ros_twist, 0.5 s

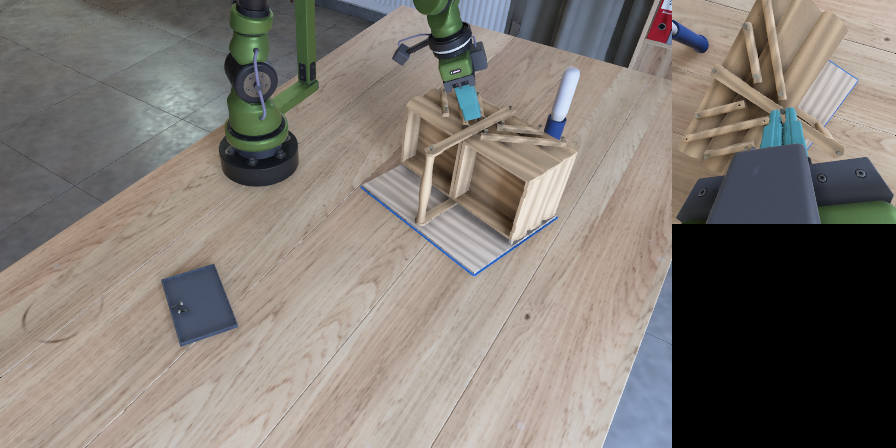R 411 116 986, 34 20 -92, 45 -89 -2, 6. Camera 708 -728 1533, -41 59 -69, 82 57 1

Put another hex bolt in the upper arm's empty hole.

twist: {linear: {x: -0.027, y: 0.118, z: -0.015}, angular: {x: 0.11, y: -0.20, z: 0.44}}
gripper: {position: 0.000}
